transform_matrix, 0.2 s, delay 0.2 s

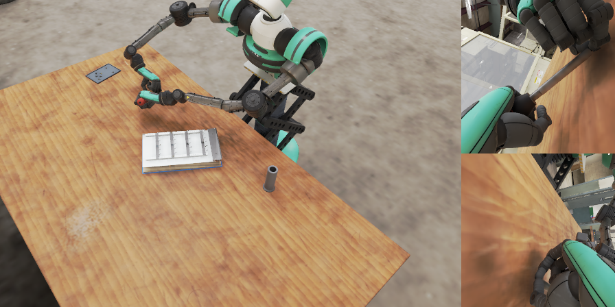R 519 -296 4, 40 39 -83, -70 72 1, 0, tips 17 40 106, 19 53 109, 7 45 63, -11 43 56, -22 41 51. L 635 -228 27, 65 -23 -73, -23 85 -47, 0, tips 35 -63 103, 20 -37 68, 5 -36 68, -9 -32 64, -22 -30 62. Base. Camera 1182 938 1115, -48 -48 -74, -75 66 6
right matrix: -0.598 -0.696 0.396 0.519 -0.576 0.718 0.391 -0.296 -0.557 0.006 -0.831 0.004; gripper: 0.000; thumb: 0.017 0.040 0.106; index: 0.019 0.053 0.109; middle: 0.007 0.045 0.063; ring: -0.011 0.043 0.056; little: -0.022 0.041 0.051
left matrix: -0.728 -0.226 0.647 0.635 -0.467 0.854 -0.228 -0.228 -0.502 -0.468 -0.727 0.027; gripper: 0.000; thumb: 0.035 -0.063 0.103; index: 0.020 -0.037 0.068; middle: 0.005 -0.036 0.068; ring: -0.009 -0.032 0.064; little: -0.022 -0.030 0.062
base: 0.000 0.000 0.000

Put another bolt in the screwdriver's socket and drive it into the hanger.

right matrix: -0.598 -0.697 0.396 0.519 -0.576 0.717 0.391 -0.296 -0.556 0.006 -0.831 0.004; thumb: 0.016 0.042 0.105; index: 0.020 0.048 0.105; middle: 0.007 0.045 0.064; ring: -0.011 0.043 0.058; little: -0.021 0.041 0.053
left matrix: -0.729 -0.226 0.646 0.636 -0.466 0.855 -0.227 -0.226 -0.501 -0.467 -0.729 0.029; thumb: 0.035 -0.065 0.102; index: 0.020 -0.046 0.056; middle: 0.005 -0.046 0.058; ring: -0.010 -0.042 0.054; little: -0.022 -0.039 0.048
